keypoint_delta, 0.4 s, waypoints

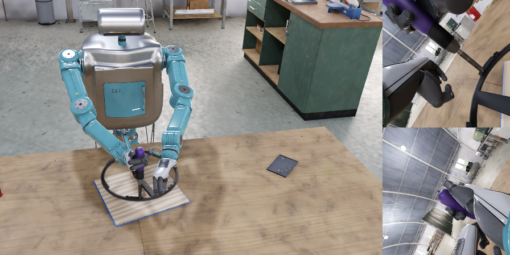R -88 797 1099, 88 -40 -25, -28 -3 -96, 0, tips 67 95 78, 21 30 77, 5 28 63. L -63 960 1084, 4 91 -41, 25 39 89, 3, tips 17 -34 107, 18 -61 107, 6 -43 74. Base. Camera 1093, 3 52 85, 100 -5 0

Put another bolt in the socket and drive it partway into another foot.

R500504501499498500499498500t498500502i501501489m501505494 L500500499501502505499499497t500500500i500500500m500500499 B500500500
